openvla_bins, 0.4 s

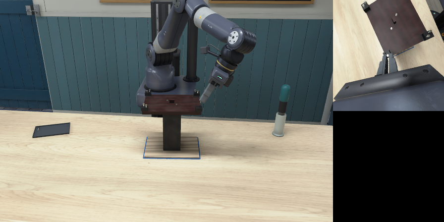R 127 -44 1046, -46 77 45, 21 -40 89, 6. Base. Camera 649, -1 -90 -43

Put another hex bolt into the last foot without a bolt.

127 130 130 128 128 128 0 128 128 128
